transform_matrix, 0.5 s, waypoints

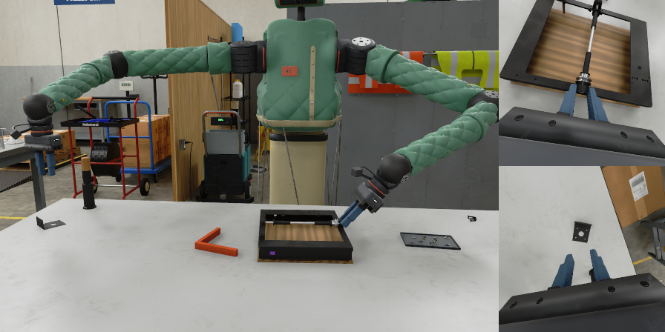R 668 -825 182, 0 0 -100, -26 -97 0, 31. L 716 125 64, 3 -65 -76, -100 -5 0, 21. Camera 1870 -38 475, -97 -10 -21, -10 99 0
right matrix: 0.966 -0.257 -0.004 0.668 -0.257 -0.966 0.005 -0.825 -0.005 -0.004 -1.000 0.182; gripper: 0.031
left matrix: 0.039 -0.999 0.034 0.716 -0.762 -0.052 -0.646 0.125 0.647 0.000 -0.763 0.064; gripper: 0.021

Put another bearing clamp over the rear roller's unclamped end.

right matrix: 0.966 -0.257 -0.005 0.669 -0.257 -0.966 0.005 -0.825 -0.006 -0.003 -1.000 0.181
left matrix: 0.040 -0.999 0.034 0.717 -0.763 -0.053 -0.644 0.125 0.645 0.000 -0.764 0.063; gripper: 0.000
